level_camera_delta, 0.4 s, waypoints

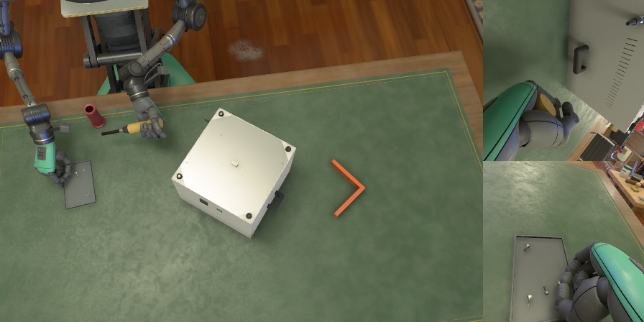R -554 1279 449, 30 95 -8, -27 0 -96, 0, tips 18 41 106, 19 54 107, 7 44 66, -10 42 58, -21 40 53. L -260 1159 514, 13 -17 -98, -38 -92 11, 0, tips 36 -63 103, 20 -36 70, 6 -34 70, -9 -33 63, -21 -32 60. Base. Camera 1296, 0 93 36, 100 0 0

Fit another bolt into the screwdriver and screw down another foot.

R522502571499474492501t500502499i500498499m500500499r500500500l500501499 L465529497500500501500t499498499i501492486m500489491r500491492l500490489 B500500500
